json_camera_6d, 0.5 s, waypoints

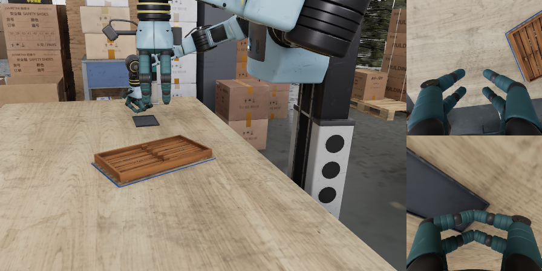R -278 -99 1480, 1 87 50, -82 -28 51, 0, tips 19 -5 109, 19 5 109, -19 5 108, -19 -5 109. L -89 -80 647, -1 95 32, -10 -32 94, 29, tips 19 22 130, 19 -23 131, -19 -23 131, -19 23 131. Base. Camera 411, 2 -95 -32
{"right": {"position": [-0.278, -0.099, 1.480], "rotation": [-0.579, 0.414, -0.703, -0.816, -0.279, 0.507], "gripper": 0.000, "thumb": [0.019, -0.005, 0.109], "index": [0.019, 0.005, 0.109], "middle": [-0.019, 0.005, 0.108], "ring": [-0.019, -0.005, 0.109]}, "left": {"position": [-0.089, -0.080, 0.647], "rotation": [-0.995, 0.022, -0.101, -0.103, -0.322, 0.941], "gripper": 0.029, "thumb": [0.019, 0.022, 0.130], "index": [0.019, -0.023, 0.131], "middle": [-0.019, -0.023, 0.131], "ring": [-0.019, 0.023, 0.131]}, "base": [0.000, 0.000, 0.000]}

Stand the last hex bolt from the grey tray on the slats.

{"right": {"position": [-0.253, -0.101, 1.422], "rotation": [-0.596, 0.409, -0.691, -0.803, -0.282, 0.525], "gripper": 0.000, "thumb": [0.019, 0.004, 0.101], "index": [0.019, -0.009, 0.097], "middle": [-0.019, -0.009, 0.096], "ring": [-0.019, 0.009, 0.096]}, "left": {"position": [-0.089, -0.080, 0.646], "rotation": [-0.995, 0.022, -0.101, -0.103, -0.322, 0.941], "gripper": 0.029, "thumb": [0.019, 0.023, 0.130], "index": [0.019, -0.022, 0.131], "middle": [-0.019, -0.022, 0.131], "ring": [-0.019, 0.023, 0.131]}, "base": [0.000, 0.000, 0.001]}
